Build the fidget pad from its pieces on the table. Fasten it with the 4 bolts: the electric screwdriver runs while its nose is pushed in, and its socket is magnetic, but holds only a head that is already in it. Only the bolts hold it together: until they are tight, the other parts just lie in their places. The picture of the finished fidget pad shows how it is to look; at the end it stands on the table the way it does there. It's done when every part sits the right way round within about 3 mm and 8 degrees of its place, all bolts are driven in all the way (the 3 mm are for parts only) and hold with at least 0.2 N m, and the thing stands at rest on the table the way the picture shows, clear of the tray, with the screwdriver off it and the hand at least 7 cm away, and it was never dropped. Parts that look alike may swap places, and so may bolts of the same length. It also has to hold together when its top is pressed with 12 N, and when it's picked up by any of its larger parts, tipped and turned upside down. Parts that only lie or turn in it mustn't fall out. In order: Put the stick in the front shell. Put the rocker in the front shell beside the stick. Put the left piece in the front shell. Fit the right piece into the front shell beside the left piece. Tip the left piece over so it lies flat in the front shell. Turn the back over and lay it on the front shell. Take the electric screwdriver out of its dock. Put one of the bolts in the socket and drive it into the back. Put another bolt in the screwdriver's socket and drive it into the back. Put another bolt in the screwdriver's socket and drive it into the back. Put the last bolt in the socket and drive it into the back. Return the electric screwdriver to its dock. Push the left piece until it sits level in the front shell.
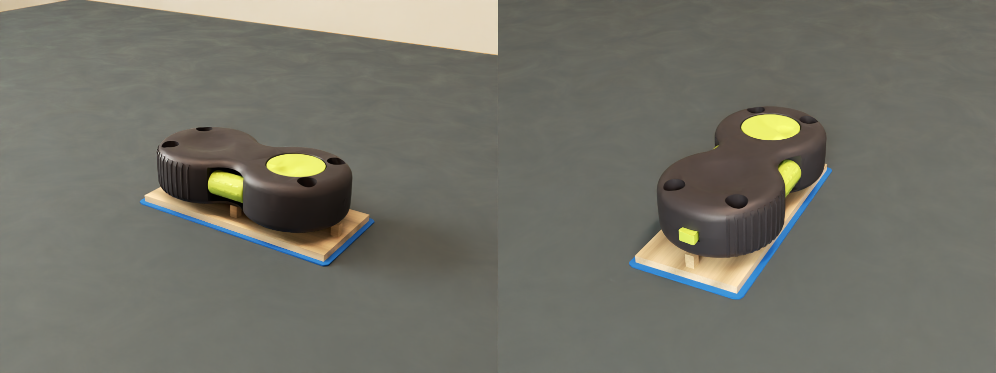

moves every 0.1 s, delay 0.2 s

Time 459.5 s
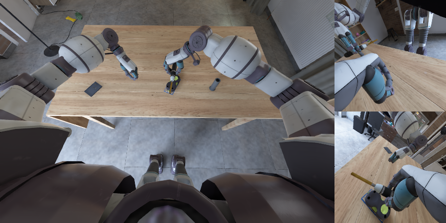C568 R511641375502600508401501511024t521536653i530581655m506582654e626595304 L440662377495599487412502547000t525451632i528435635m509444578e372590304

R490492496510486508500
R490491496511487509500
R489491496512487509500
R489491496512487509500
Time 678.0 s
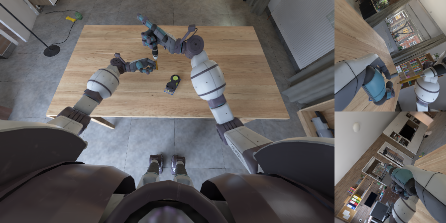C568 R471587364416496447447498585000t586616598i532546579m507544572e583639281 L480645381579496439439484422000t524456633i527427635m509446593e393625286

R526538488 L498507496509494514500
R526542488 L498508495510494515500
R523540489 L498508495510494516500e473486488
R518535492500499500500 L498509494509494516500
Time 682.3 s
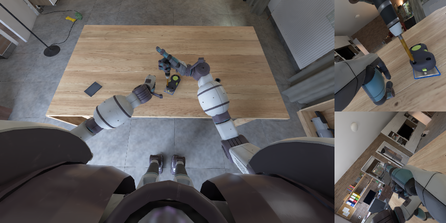C568 R487617357416495446446499584000t586616598i532546579m507544572e589646261 L476676370501597525496525403000t524456633i527427635m509446593e383631258

hold
hold
hold
hold
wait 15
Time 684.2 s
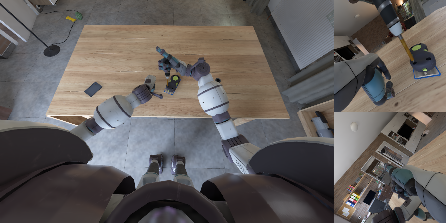C568 R487617357416495446446499584000t586616598i532546579m507544572e589646261 L476676370501597525496525403000t524456633i527427635m509446593e383631258

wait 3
R501501500
R501503501
R501505501
R500505501
R500506501
R500506500
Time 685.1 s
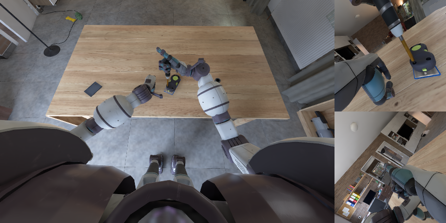C568 R488619357416495446446499584000t586616598i532546579m507544572e589646260 L476676370501597525496525403000t524456633i527427635m509446593e383631258

R501505500
R501504499
R501504499
R500505499
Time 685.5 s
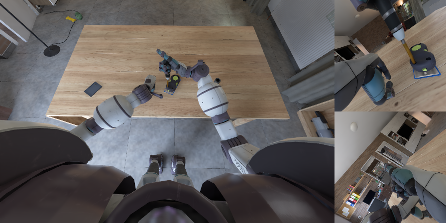C568 R488621358416495446446499584000t586616598i532546579m507544572e588646260 L476676370501597525496525403000t524456633i527427635m509446593e383631258

R500503500
hold
R500499500
hold
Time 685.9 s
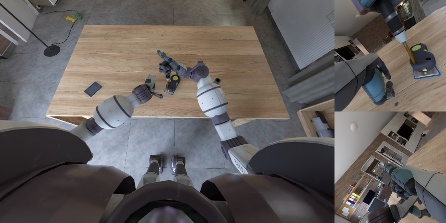C568 R488623357416495446446498584000t586616598i532546579m507544572e588646260 L476676370501597525496525403000t524456633i527427635m509446593e383631258

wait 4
R500500500
hold
hold
hold
R500501500
R500502500
R500504500
hold
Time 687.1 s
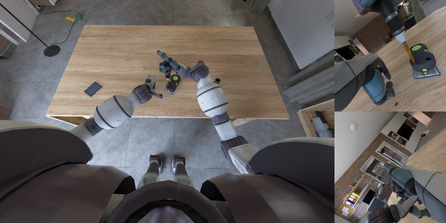C568 R488623358416495446446498584000t586616598i532546579m507544572e588646260 L476676370501597525496525403000t524456633i527427635m509446593e383631258

hold
hold
R500503500
hold
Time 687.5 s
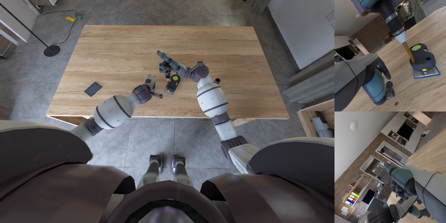C568 R488623358416496446446498584000t586616598i532546579m507544572e588646260 L476677370501597525496525403000t524456633i527427635m509446593e383631258

R501503501
R501503501
hold
hold
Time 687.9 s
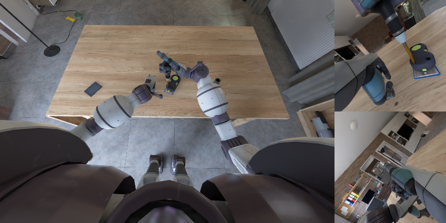C568 R488624358416496446446498584000t586616598i532546579m507544572e588646260 L476676370501597525496525403000t524456633i527427635m509446593e383631258

R500503500
hold
R501504501
R501503501
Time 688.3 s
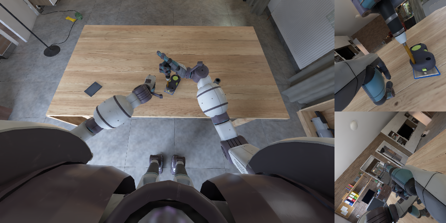C568 R488624357416497446446498584000t586616598i532546579m507544572e588646260 L476676370501597525496525403000t524456633i527427635m509446593e383631258

hold
hold
R501504501
hold
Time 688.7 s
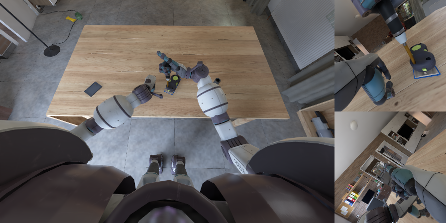C568 R488624358416497446446498584000t586616598i532546579m507544572e588646260 L476676370501597525496525403000t524456633i527427635m509446593e383631258

hold
hold
hold
R500504500
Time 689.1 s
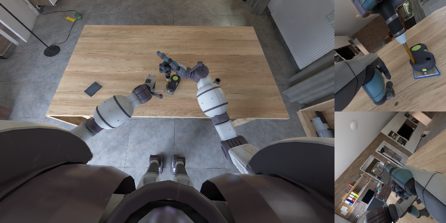C568 R488624358416497446446498584000t586616598i532546579m507544572e588646260 L476676370501597525496525403000t524456633i527427635m509446593e383631259

hold
hold
hold
hold
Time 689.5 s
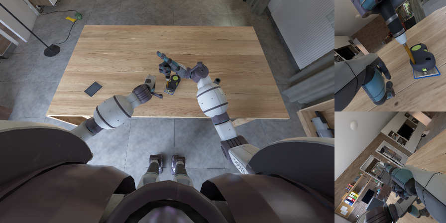C568 R488624357416497446446498584000t586616598i532546579m507544572e588646260 L476676370501597525496525403000t524456633i527427635m509446593e383631259

hold
hold
R501504501
hold
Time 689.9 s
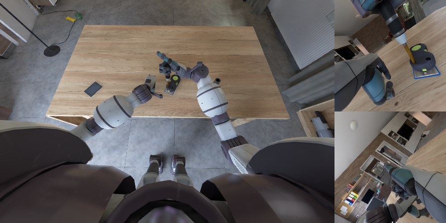C568 R488624357416497446446498584000t586616598i532546579m507544572e588646260 L476676370501597525496525403000t524456633i527427635m509446593e383631259

hold
hold
hold
hold
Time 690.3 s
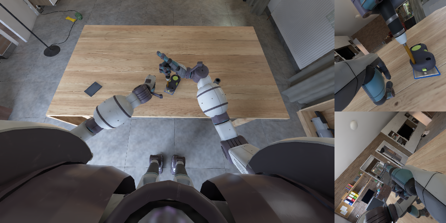C568 R488624358416497446446498584000t586616598i532546579m507544572e588646260 L476676370501597525496525403000t524456633i527427635m509446593e383631259

hold
hold
hold
hold
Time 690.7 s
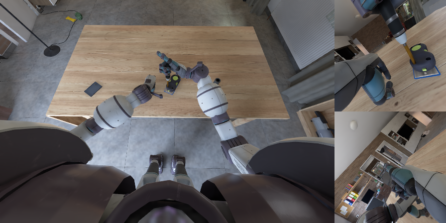C568 R488624358416497446446498584000t586616598i532546578m507544572e588646260 L476676370501597525496525403000t524456633i527427635m509446593e383631259

hold
hold
hold
hold
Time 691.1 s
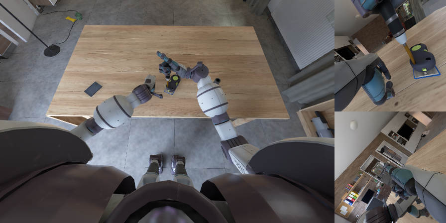C568 R488624358416497446446498584000t586616598i532546578m507544572e588646260 L476676370501597525496525403000t524456633i527427635m509446593e383631259

hold
hold
hold
hold
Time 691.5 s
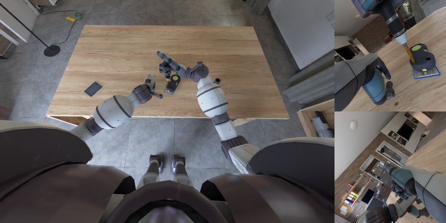C568 R488624358416497446446498584000t586616598i532546578m507544572e588646260 L476676370501597525496525403000t524456633i527427635m509446593e383631259

Re480508492
hold
hold
hold
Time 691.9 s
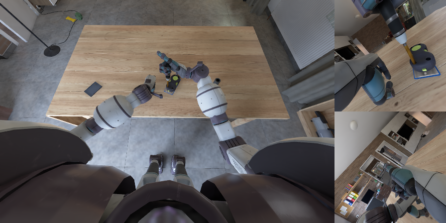C568 R488624358416497447447498585000t586616598i532546578m507544572e586647259 L476676370501597525496525403000t524456633i527427635m509446593e383631258

hold
R501502500
R500500500
R500498500
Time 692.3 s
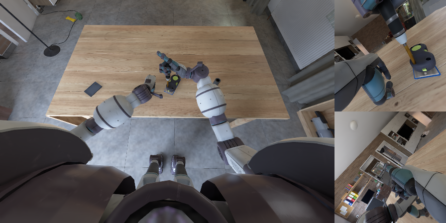C568 R488624357416497447447498584000t586616598i532546578m507544572e583648258 L476676370501597525496525403000t524456633i527427635m509446593e383631258

R499497500
hold
hold
hold
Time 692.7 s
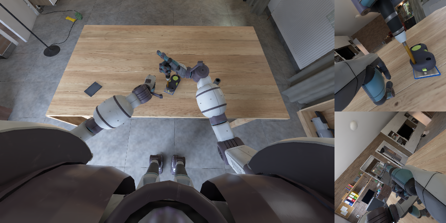C568 R488623357416496446446498584000t586616598i532546578m507544572e584648258 L476676370501597525496525403000t524456633i527427635m509446593e383631258

R500500499
hold
hold
hold
hold
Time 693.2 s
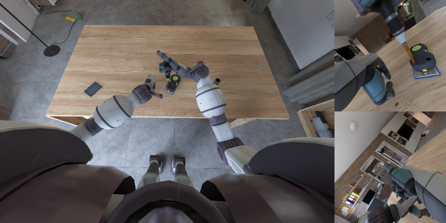C568 R488623357416496446446498584000t586616598i532546578m507544572e583648258 L476676370501597525496525403000t524456633i527427635m509446593e383631258

hold
hold
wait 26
R500501500
hold
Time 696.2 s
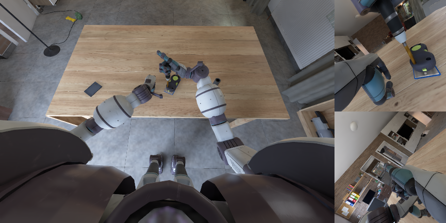C568 R488623357416495446446498584000t586616598i532546578m507544572e583648258 L476676370501597525496525403000t524456633i527427635m509446593e383631258

R500502501
R500503501
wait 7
R501503500
hold
hold
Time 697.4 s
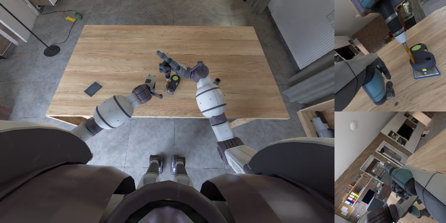C568 R488623357416496446446498584000t586616598i532546578m507544572e583648258 L476676370501597525496525403000t524456633i527427635m509446593e383631258

R500503501
hold
hold
R500503500
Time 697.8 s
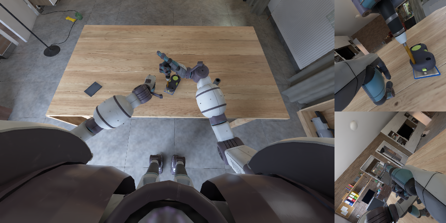C568 R488624357416496446446498584000t586616598i532546578m507544572e583648258 L476676370501597525496525403000t524456633i527427635m509446593e383631258

hold
hold
R500503501
hold
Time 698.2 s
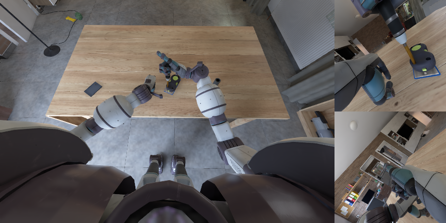C568 R488624357416497446446498584000t586616598i532546578m507544572e583648258 L476676370501597525496525403000t524456633i527427635m509446593e383631258

R501504501
hold
hold
R500503500
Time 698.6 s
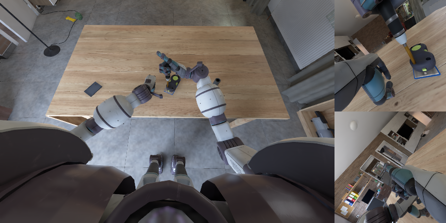C568 R488624357416497446446498584000t586616598i532546578m507544572e583648258 L476676370501597525496525403000t524456633i527427635m509446593e383631258

hold
hold
hold
hold
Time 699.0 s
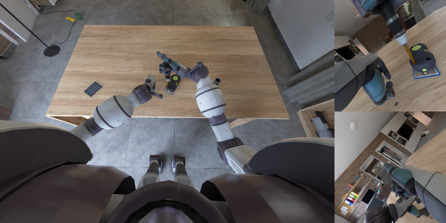C568 R488624357416497446446498584000t586616598i532546578m507544572e583648258 L476676370501597525496525403000t524456633i527427635m509446593e383631258

hold
hold
hold
hold
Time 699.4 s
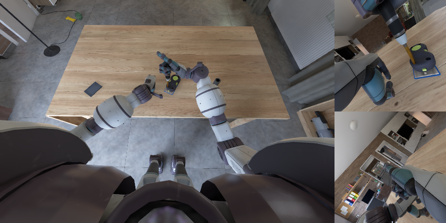C568 R488624357416497446446498584000t586616598i532546578m507544572e583648258 L476676370501597525496525403000t524456633i527427635m509446593e383631258

hold
hold
hold
R500500501
